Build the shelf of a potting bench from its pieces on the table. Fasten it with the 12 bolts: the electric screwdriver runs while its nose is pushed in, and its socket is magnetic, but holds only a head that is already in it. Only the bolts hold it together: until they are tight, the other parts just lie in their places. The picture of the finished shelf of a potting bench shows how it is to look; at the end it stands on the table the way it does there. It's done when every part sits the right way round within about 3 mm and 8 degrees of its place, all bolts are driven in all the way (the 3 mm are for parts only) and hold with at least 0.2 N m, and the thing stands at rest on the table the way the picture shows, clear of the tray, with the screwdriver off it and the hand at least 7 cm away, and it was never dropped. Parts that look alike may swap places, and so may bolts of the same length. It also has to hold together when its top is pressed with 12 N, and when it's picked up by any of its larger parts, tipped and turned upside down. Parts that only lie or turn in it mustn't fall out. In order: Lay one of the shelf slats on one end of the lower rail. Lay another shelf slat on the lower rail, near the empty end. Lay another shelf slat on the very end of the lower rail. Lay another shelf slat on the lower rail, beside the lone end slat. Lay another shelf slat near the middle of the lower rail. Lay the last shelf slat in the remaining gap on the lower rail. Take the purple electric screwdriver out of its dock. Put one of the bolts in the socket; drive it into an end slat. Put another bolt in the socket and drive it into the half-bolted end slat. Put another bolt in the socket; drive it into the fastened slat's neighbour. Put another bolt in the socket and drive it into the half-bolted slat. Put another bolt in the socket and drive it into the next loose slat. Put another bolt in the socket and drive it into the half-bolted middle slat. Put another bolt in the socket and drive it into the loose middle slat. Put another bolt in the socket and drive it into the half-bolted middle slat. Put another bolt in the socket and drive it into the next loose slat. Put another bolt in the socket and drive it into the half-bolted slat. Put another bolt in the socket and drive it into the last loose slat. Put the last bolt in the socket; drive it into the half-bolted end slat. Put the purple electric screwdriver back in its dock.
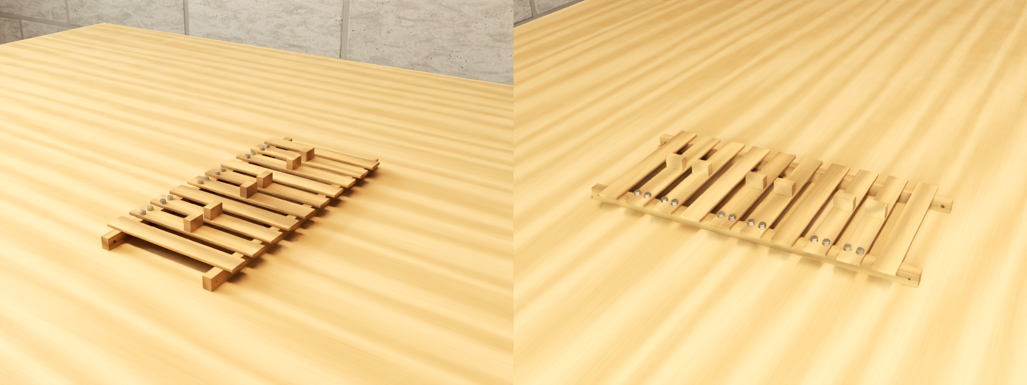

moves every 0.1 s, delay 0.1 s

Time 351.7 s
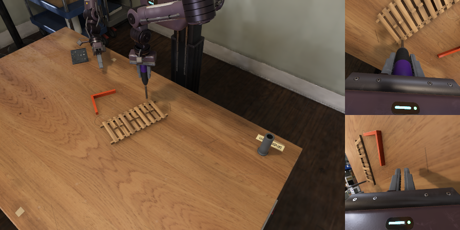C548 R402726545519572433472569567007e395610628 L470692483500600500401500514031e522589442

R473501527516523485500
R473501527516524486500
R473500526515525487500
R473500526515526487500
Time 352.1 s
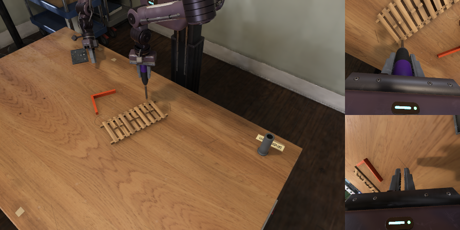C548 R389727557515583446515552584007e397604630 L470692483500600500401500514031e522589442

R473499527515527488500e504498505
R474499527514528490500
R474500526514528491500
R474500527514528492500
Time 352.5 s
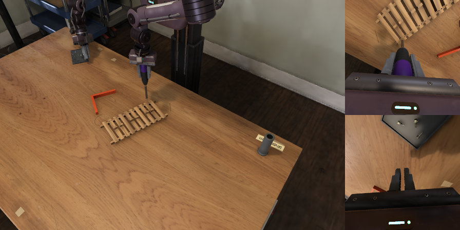C548 R377727569510591459557528577007e399602632 L470692483500600500401500514031e522588442

R473499526513529493500
R473499527513529494500
R473500527512529495500
R473500527512530497500
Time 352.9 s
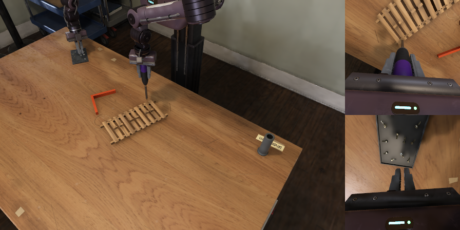C548 R365727581506596474587508548007e399602632 L470692483500600500401500514031e522589442

R474500526511529498500
R478501523509526499500
R481502519508522500500
R486503514506517500500
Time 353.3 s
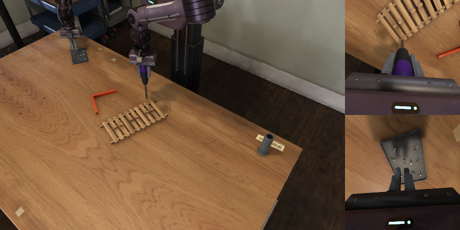C548 R354728592501599488600500508007e397604630 L470692483500600500401500514031e522589442

R491504510504511500500
R495505506503506501500
R499504503
R501502501
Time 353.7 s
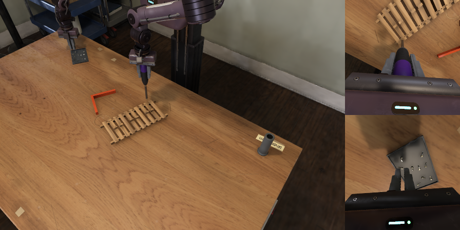C548 R349730596499600493600500493007e396607629 L470692483500600500401500514031e522589442

R502500500500500500500
R502499500
hold
hold
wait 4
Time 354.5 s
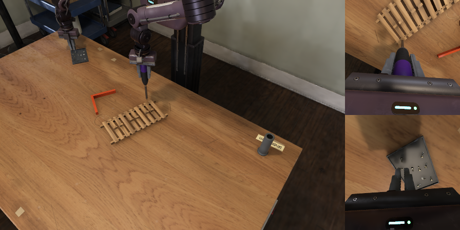C548 R350731596499600494600500493007e396607628 L470692483500600500401500514031e522589442

hold
hold
hold
hold
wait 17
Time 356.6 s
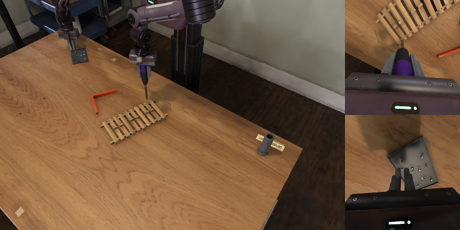C548 R350731596499600494600500493007e396607628 L470692483500600500401500514031e522589442

hold
hold
hold
hold
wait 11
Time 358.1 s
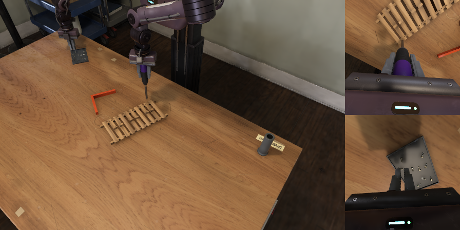C548 R350731596499600494600500493007e396607628 L470692483500600500401500514031e522589442

hold
hold
hold
hold
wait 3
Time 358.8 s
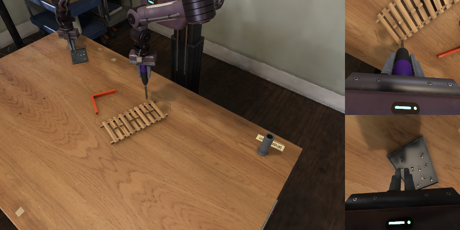C548 R350731596499600494600500493007e396607628 L470692483500600500401500514031e522589442

hold
hold
hold
hold
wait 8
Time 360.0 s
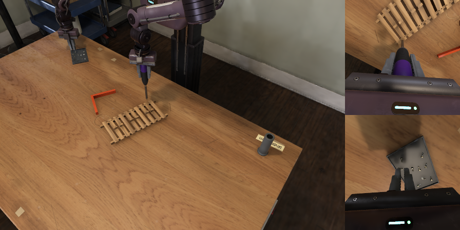C548 R350731596499600494600500493007e396607628 L470692483500600500401500514031e522589442

hold
L502499500
R502499500500497500500 L502502499
R503498499500492500500 L502506498
R504497496501485501500 L502507498
R506497494501478501500 L502508498
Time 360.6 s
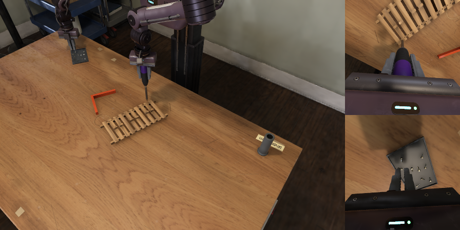C548 R350731596500600493600500499007e396607628 L470693482500600500401500514031e522589442

R508496492501470501500 L502507498
R510496490501464501500 L501506500
R511496490501461501500 L501504500
R511496489501460500500 L502503500
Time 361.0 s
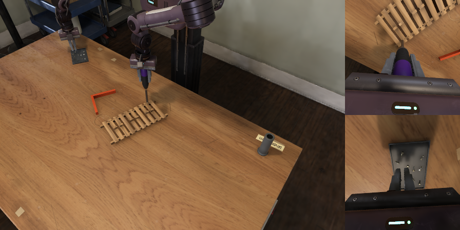C548 R353729592501600496591501541007e395607628 L470697482500600500401500514031e522592441

R511496489502461500500 L502501500
R511496489501461500500 L501500501
R510496489500460500500 L501500501
R511497490500460499500 L501500500
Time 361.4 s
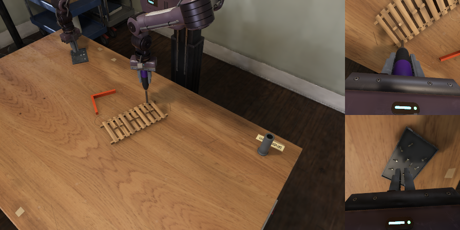C548 R357728587503600499551500586007e395608627 L471698482500600500401500514031e521593441

R510497490500460499500 L502500500
R510498490500461499500
R509499490500465499500
R508500492500471498500
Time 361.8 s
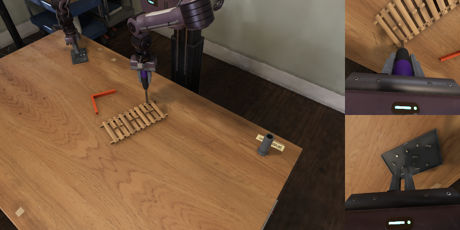C548 R361727582504600501493500600007e394609626 L471698482500600500401500514031e521593441

R507502494500478498500 L501500500
R505505496500484499500
R503506498500491500500
R502505500500496500500
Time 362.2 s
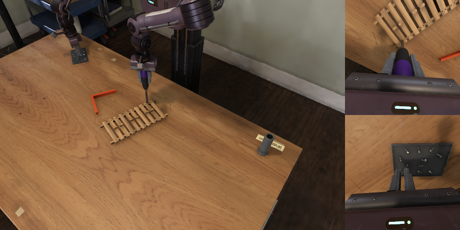C548 R363729579506600503458500591007e393612624 L470698482500600500401500514031e521593441

R502503500
hold
hold
hold
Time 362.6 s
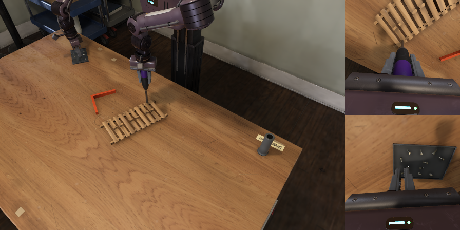C548 R364731579506600503455500589007e392613624 L470698482500600500401500514031e521593441

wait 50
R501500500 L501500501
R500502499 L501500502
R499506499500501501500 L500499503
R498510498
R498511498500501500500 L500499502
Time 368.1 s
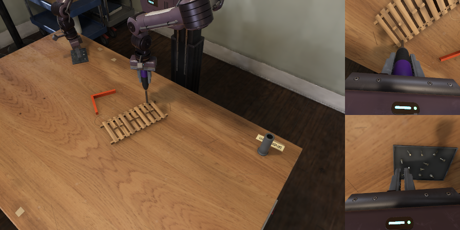C548 R363732579506600503455500590007e392614623 L470698482500600500401500514031e520593441

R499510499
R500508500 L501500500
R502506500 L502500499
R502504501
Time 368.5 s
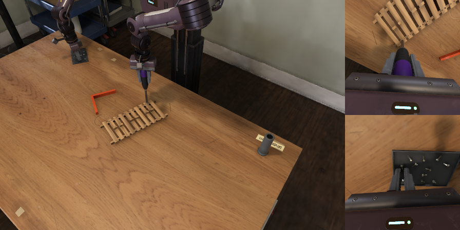C548 R362737578506600503456500590007e391618621 L470699483500600500401500514031e520593441

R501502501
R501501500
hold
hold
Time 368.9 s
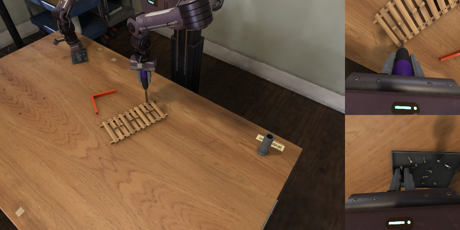C548 R362738578506600503456500590007e391619621 L470699482500600500401500514031e520593441

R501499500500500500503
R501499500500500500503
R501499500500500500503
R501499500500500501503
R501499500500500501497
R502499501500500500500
